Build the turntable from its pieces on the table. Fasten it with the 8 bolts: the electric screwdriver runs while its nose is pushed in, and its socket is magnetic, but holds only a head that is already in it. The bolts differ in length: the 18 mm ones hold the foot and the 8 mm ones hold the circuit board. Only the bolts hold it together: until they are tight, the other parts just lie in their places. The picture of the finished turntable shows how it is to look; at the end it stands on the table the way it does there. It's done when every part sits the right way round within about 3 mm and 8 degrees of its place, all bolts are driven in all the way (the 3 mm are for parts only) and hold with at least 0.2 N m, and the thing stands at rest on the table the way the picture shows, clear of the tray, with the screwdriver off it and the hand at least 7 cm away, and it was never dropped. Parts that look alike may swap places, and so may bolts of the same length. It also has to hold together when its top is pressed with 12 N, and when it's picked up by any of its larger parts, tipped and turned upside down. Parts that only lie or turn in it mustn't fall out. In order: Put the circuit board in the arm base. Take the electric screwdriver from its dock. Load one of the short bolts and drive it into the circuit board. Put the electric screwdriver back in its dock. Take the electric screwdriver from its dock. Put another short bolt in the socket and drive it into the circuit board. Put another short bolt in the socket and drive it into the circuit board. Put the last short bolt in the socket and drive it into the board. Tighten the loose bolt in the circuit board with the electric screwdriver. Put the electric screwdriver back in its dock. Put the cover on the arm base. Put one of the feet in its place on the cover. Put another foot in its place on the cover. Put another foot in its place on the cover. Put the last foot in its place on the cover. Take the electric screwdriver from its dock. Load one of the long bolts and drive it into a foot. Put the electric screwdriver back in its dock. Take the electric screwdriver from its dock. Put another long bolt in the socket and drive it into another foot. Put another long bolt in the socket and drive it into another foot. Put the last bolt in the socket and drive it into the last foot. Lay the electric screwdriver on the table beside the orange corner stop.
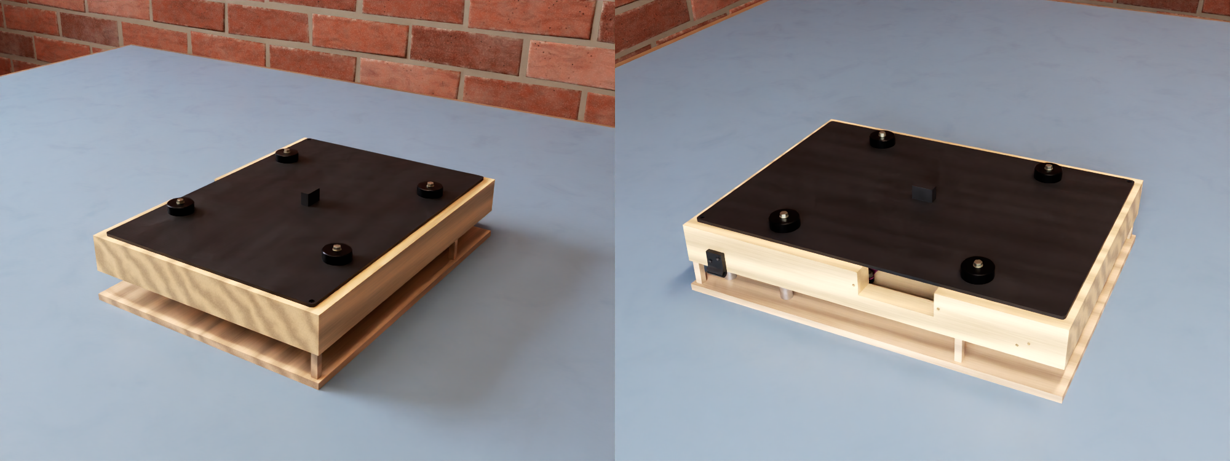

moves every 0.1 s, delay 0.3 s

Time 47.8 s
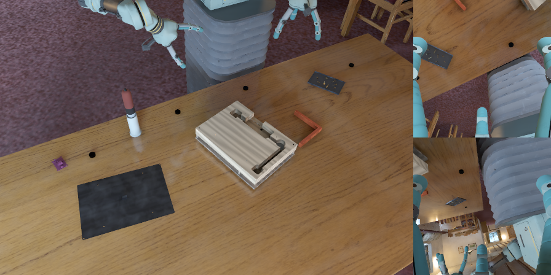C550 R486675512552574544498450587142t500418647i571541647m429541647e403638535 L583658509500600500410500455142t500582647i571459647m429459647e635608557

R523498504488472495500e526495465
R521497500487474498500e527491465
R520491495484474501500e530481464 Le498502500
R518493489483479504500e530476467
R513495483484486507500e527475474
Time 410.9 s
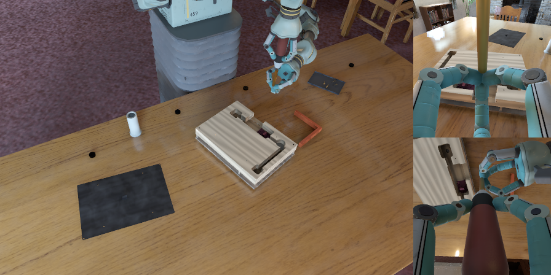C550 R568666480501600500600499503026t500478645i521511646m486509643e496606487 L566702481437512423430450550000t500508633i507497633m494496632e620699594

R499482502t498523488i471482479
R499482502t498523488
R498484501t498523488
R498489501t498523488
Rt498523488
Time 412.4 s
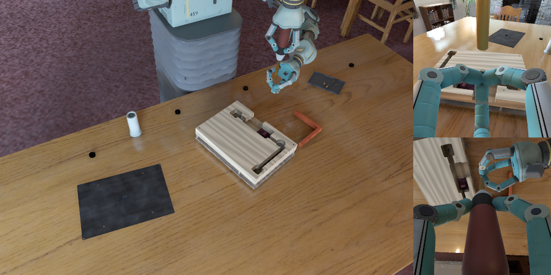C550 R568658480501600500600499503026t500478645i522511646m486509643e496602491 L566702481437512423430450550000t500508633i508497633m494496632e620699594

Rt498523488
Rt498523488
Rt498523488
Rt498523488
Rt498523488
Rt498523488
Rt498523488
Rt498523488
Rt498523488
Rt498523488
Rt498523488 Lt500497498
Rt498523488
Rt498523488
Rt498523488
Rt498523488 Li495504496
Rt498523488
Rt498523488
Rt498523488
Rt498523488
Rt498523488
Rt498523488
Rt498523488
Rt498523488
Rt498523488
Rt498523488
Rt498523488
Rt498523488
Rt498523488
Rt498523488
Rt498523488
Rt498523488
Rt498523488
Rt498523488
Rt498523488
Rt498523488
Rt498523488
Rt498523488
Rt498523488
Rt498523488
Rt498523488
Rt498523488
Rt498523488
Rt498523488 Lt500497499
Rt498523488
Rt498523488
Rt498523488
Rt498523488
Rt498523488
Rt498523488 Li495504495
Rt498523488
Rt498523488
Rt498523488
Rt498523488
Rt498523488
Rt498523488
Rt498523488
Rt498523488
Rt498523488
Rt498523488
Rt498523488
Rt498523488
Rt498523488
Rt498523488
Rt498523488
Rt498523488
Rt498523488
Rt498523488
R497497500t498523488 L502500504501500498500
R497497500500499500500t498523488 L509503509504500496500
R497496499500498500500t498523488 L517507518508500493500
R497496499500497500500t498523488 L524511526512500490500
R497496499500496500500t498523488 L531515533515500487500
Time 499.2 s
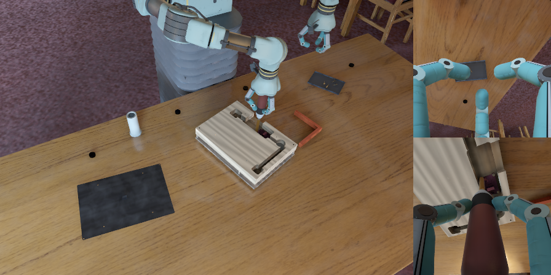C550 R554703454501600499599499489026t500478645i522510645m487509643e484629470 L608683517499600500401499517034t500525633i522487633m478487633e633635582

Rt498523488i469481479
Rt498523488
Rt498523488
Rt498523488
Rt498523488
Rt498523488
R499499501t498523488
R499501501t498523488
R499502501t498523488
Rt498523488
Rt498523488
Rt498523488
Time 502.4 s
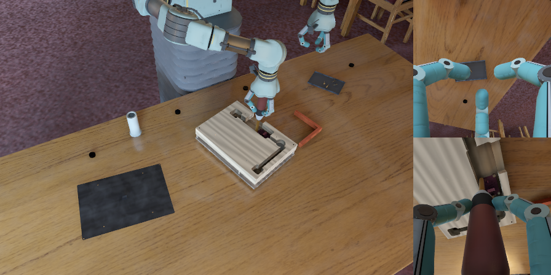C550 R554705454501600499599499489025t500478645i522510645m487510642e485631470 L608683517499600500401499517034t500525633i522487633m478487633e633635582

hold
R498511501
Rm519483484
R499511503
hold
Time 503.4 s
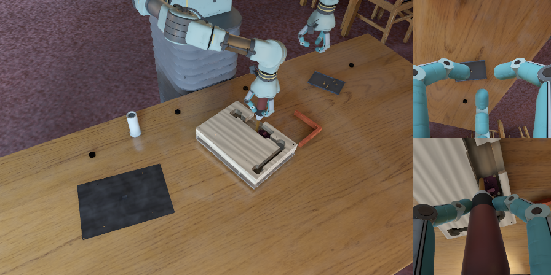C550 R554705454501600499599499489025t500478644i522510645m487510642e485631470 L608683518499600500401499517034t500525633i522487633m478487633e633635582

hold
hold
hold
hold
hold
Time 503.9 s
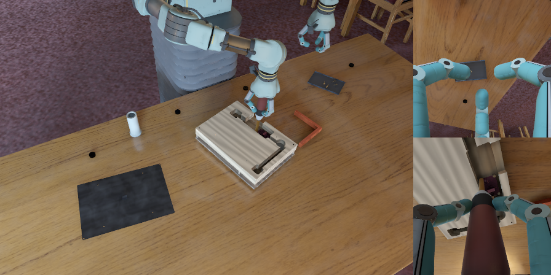C550 R554705454501600499599499489025t500478644i522511645m487510642e485631470 L608683517499600500401499517034t500525633i522487633m478487633e633635582

hold
hold
hold
hold
hold
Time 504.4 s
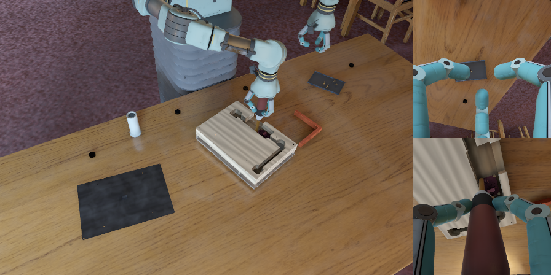C550 R554705454501600499599499489025t500478644i522511645m487510642e485631470 L608683517499600500401499517034t500525633i522487633m478487633e633635582

hold
Re500513498
hold
hold
hold
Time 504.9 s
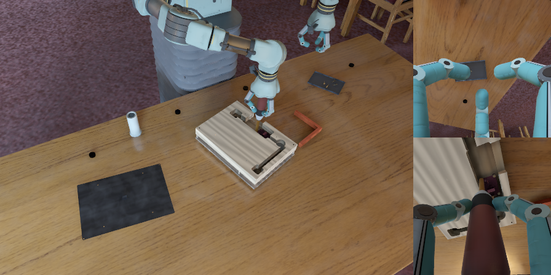C550 R554705454501600499599499489025t500478644i522511645m487510642e485631470 L608683517499600500401499517034t500525633i522487633m478487633e633635582

R498508501
R498504501
R498497501
R497488501
R494475501
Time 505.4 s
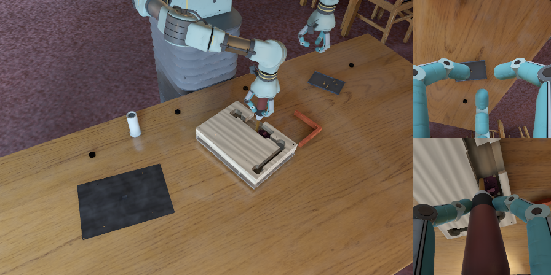C550 R554705454501600499599499489025t500478644i522511645m487510642e485632470 L608683517499600500401499517034t500525633i522487633m478487633e633636582

R488463502
R471460504m523485483
R451469507
R435482507
R428488506m524486483
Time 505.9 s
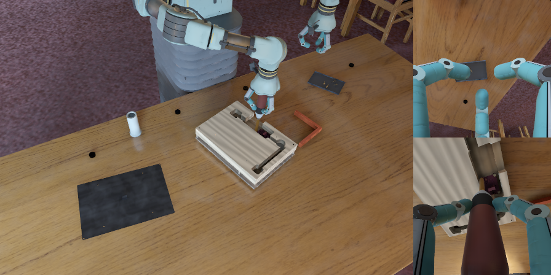C550 R554702454501600499599499489026t500478645i521511645m486509642e483629470 L608683517499600500401499517034t500525633i522487633m478487633e633636582

R427491505
R427492506
R427491507
R426491508
R427491508
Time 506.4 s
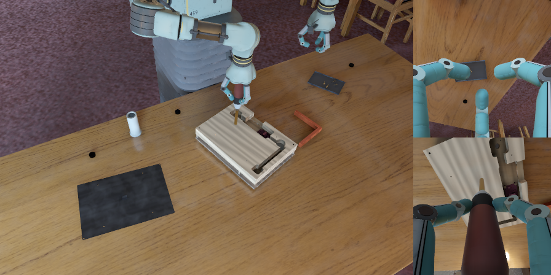C550 R530692456502600499599498489026t500478645i521511645m486509643e459621465 L608683517499600500401499517034t500525633i522487633m478487633e633636582

R428493507
R429493507i469481479e434499516
R429492507
R429491508
R429490508i469481478
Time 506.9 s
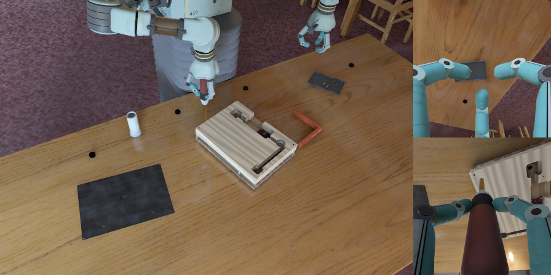C550 R504689459502600499599498489026t500478645i521511645m486509643e430619466 L608683517499600500401499517034t500525633i522487633m478487633e633636582

R428490507
R428491506
R429492505
R432492505
R438493505
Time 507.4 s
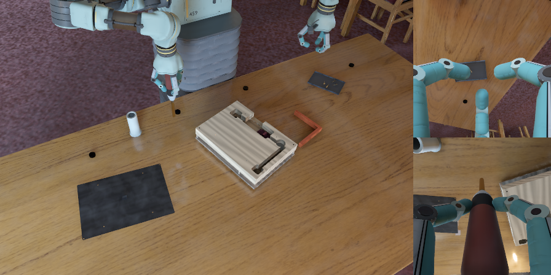C550 R473686461502600499599498489025t500478645i521511645m486509643e402621476 L608683517499600500401499517034t500525633i522487633m478487633e633636582

R445494506
R454495505
R462496504501500501500
R474500502
R484504501
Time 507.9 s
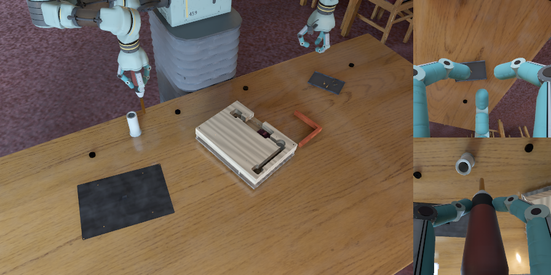C550 R446684463502600499599498489025t500478645i521511645m486509643e379631492 L607683517499600500401499517034t500525633i522487633m478487633e633636582

R493505501
hold
Rm524486482
Ri469480478
hold
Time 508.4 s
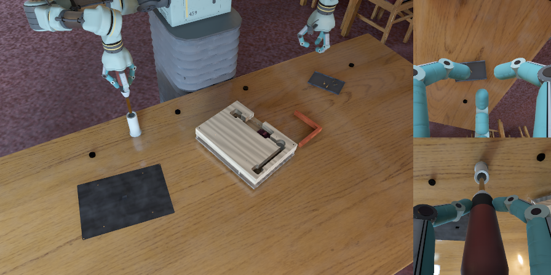C550 R435685464502600500599498489025t500478645i521511645m486509643e373638498 L607683517499600500401499517034t500525633i522487633m478487633e633636582

hold
hold
hold
hold
hold
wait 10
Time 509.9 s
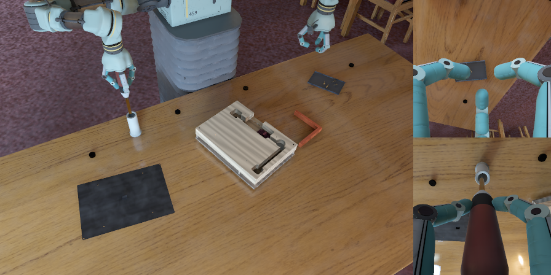C550 R435686464501600500599499489025t500478645i521511645m487510643e373638498 L607683517499600500401499517034t500525633i522487633m478487633e633636582

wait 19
Rm524485482
hold
R500498501
R501504502
R502513503
R502521503
R502527503
R501529502
R500530501
R499529500
R499529500
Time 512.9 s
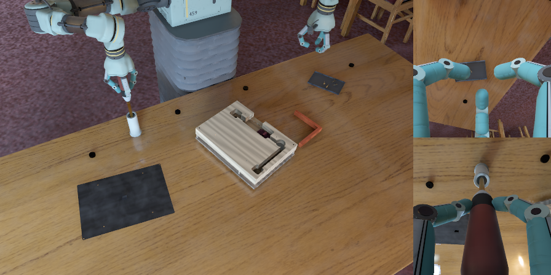C550 R435690464501600500599499489025t500478645i521511645m487510642e373640498 L607683517499600500401499517034t500525633i522487633m478487633e633636582

R500528501
R501527502
R501522502
R500517502
R500510502
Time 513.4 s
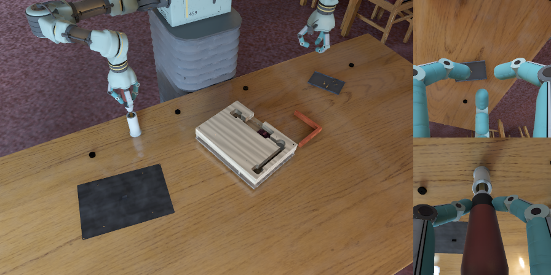C550 R435705464501600500599499489025t500478645i521511645m487510642e372643498 L607683517499600500401499517034t500525633i522487633m478487633e633636582

hold
R500500501
hold
hold
hold
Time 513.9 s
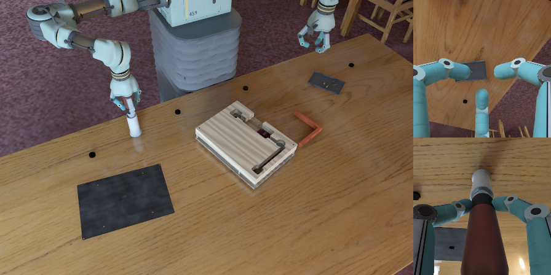C550 R436712464501600500599499489025t500478645i521511645m487510642e372645498 L607683517499600500401499517034t500525633i522487633m478487633e633636582

R500498501t500520490i473483482m521487485
Rt500509497i488492495m509494495
Rt500499500i500500501m499500500
Rt500498500i501501500m499501500
Rt500497500i502501500m498501500
R500499502t500497500i503502499m497502500
Rt500493501i506504500m490505502
Ri505504500m489505502
R500499501t500495501m490504503
hold
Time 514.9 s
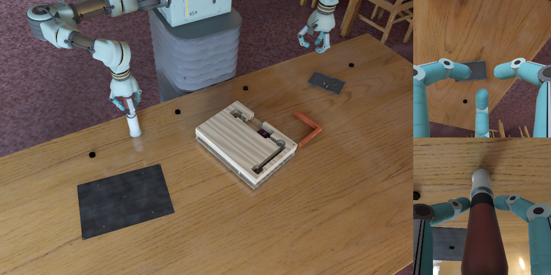C550 R436712464501600500599499489034t500473645i525513646m483511643e372645498 L608683517499600500401499517034t500525633i522487633m478487633e633636582

Rt500498500i501501500m496502501
hold
Rt500499500
hold
hold
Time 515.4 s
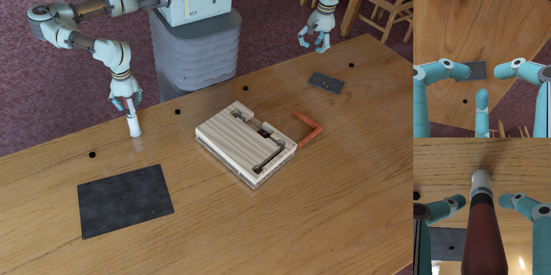C550 R436712464501600500599499489049t500467646i529516646m472516646e372645498 L608683517499600500401499517034t500525633i522487633m478487633e633636582

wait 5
R500495501
R499485501
R499472501
R500456501
R501447501
R501443502
R500447502
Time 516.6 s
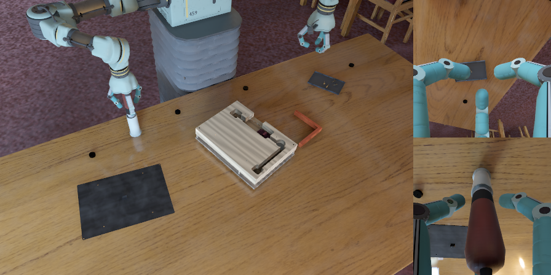C550 R435708464501600500599499489052t500466646i529516646m471517646e372644498 L607683517499600500401499517034t500525633i522487633m478487633e633636582

R499454503
R498462503
R499471502
R500479502
hold
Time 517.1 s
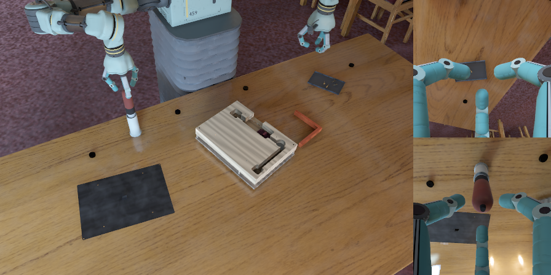C550 R436687464502600500599498489052t500466646i529516646m471517646e373640498 L608683517499600500401499517034t500525633i522487633m478487633e633636582

R500494502
R500497501
hold
hold
hold
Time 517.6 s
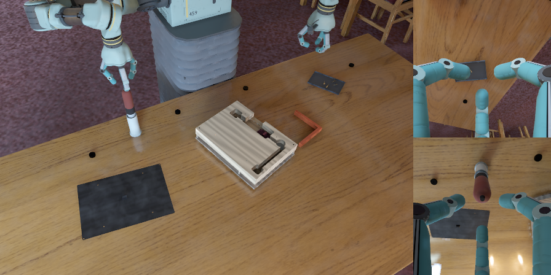C550 R435681465501600500599499489052t500466646i529516646m471517646e374637497 L608683517499600500401499517034t500525633i522487633m478487633e633636582

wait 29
B500499500
B501490500
B501475500
B502459500
B503450500
B503449500
B502457500
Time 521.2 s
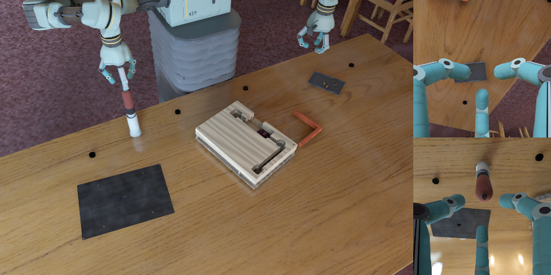C550 R435680464501600500599499489052t500466646i529516646m471517646e370637495 L607683517499600499401499517034t500525633i522487633m478487633e629636580

B501471500
hold
hold
hold
R500499501
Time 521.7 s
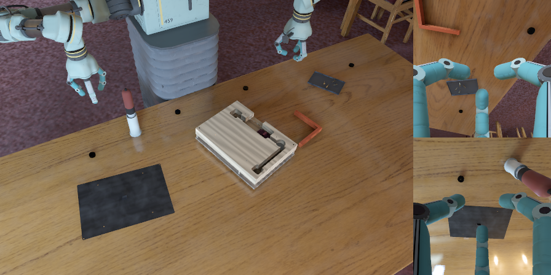C550 R411682451502600501599498489052t500466646i530516646m471517646e351637484 L583682503500600500401500517034t500525633i522487633m478487633e610636569

hold
hold
hold
hold
hold
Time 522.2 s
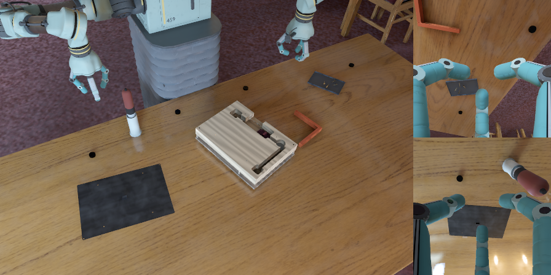C550 R414680452501600500599499489052t500466646i530516646m471517646e351637484 L586683505499600500401499517034t500525633i522487633m478487633e610636569

hold
hold
hold
hold
hold
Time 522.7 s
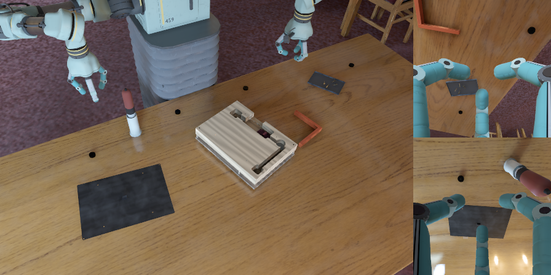C550 R413681452501600500599499489052t500466646i530516646m471517646e351637484 L585683504499600500401499517034t500525633i522487633m478487633e610636569

hold
Rt500502500i498500500m501499500
R501500500500497500500i497499500m503498500
R501501498500493500500t500510497i488493496m512493496
R502504494500488500500t500518494i478487491m522487491
R503505491500484500500t500523490i472484485m528484485
R505507489500480500500t500520492i477487487m523487487
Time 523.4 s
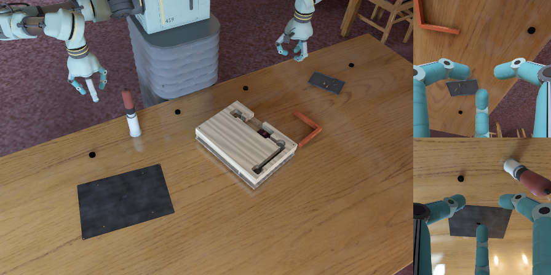C550 R413681452501600500599499489049t500468646i528516646m471517646e351637484 L585683504499600500401499517034t500525633i522487633m478487633e610636569

R506508488499477500500t500516493i482490489m518489489
R506509487499476500500t500511496i485493492m515493492
R506509487499475500500t500512495i485493492m515493492
R505509487499475500500t500512495i485493492m515493492
R505508487499475500500t500491506i511508509m489508509
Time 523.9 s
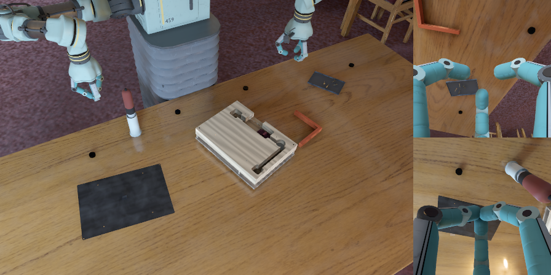C550 R414683448501600501599499512000t500491638i506501636m494502636e353636482 L585683504499600500401499517034t500525633i522487633m478487633e610636569

R505508487499475500500
R506508487500476500500
R506509487500476500500t500496501i506504503
R506509486500475500500e511493490
R505510486499475500500t500499500
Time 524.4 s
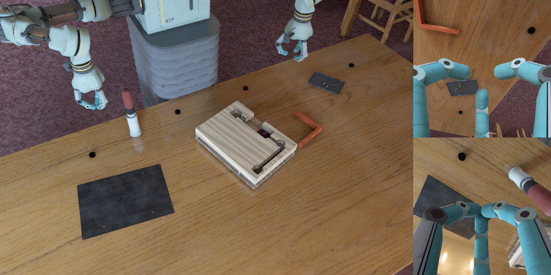C550 R417687442501600500589499545009t500486645i511505644m489506644e355635479 L585683504499600500401499517034t500525633i522487633m478487633e610636569

R505509486499475500500
R505509487499476500500
R505508487499476500500
R505508487499475500500
R505508487500475500500
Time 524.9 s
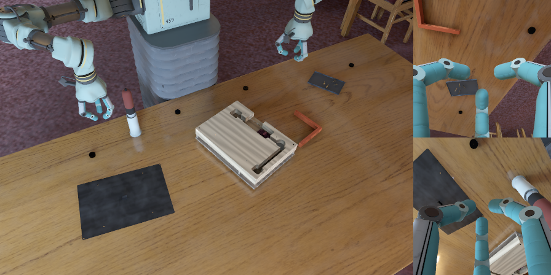C550 R419692437500600500569499573021t500482646i516509647m484509647e359633476 L585683504499600500401499517034t500525633i522487633m478487633e610636569

R505508487500475500500
R506508487500476500500
R506508487499476500500
R505508486499475500500
R505508486499475500500
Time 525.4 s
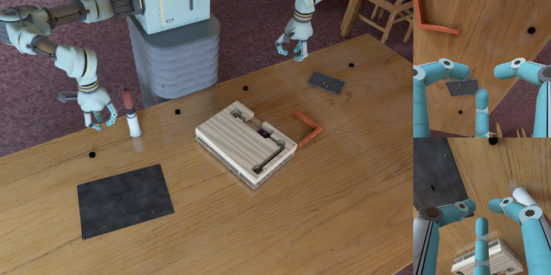C550 R421696431500600500540500592021t500482646i516509647m484509647e363633472 L585683504499600500401499517034t500525633i522487633m478487633e610636569

R505508486500475500500e514496490
R506509487500476500500
R506509487500476500500
R507508487499476500500
R506508487499475500500
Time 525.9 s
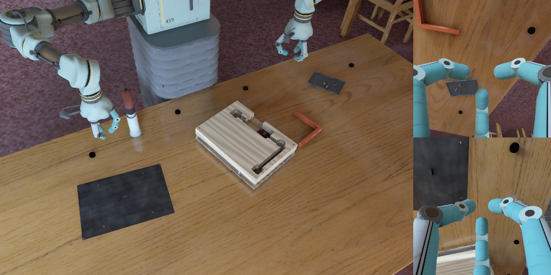C550 R423700425500600500506500600021t500482646i516509647m484509647e367632469 L585683504499600500401499517034t500525633i522487633m478487633e610636569

R506509487499475500500
R505509487500475499500
R505509487500475500500
R505509487500475500500
R506509487499476500500
